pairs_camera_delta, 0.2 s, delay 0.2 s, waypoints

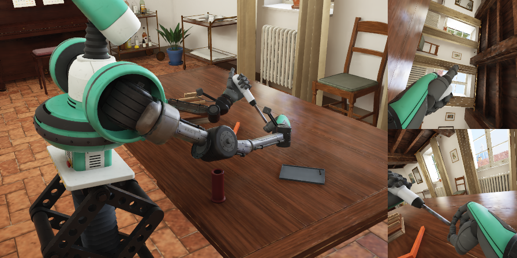R 293 -13 1507, -41 16 90, 72 -54 43, 0, tips 18 41 105, 19 54 107, 6 45 62, -10 43 56, -22 42 51. L 212 -231 1504, 59 -73 -33, -29 19 -94, 0, tips 69 -94 79, 21 -34 76, 5 -28 65, -11 -27 61, -26 -30 66. Base. Camera 706, -4 -91 -41

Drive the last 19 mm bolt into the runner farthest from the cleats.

R: position x=+1 y=+0 z=+0 rotation rx=+1.2 ry=+2.1 rz=-0.5 thumb thumb_x=+2 thumb_y=+12 thumb_z=-7 index index_x=+3 index_y=-13 index_z=-10 ring ring_x=+0 ring_y=+0 ring_z=+0 little little_x=+1 little_y=-1 little_z=+1 | L: position x=+4 y=-1 z=+12 rotation rx=-8.8 ry=-12.7 rz=+1.9 thumb thumb_x=-5 thumb_y=-2 thumb_z=+2 index index_x=+0 index_y=+0 index_z=-6 middle middle_x=+0 middle_y=-3 middle_z=-5 ring ring_x=+0 ring_y=-1 ring_z=-4 little little_x=-1 little_y=-2 little_z=-3 | base forward=+0 left=-1 turn_left=+0.0
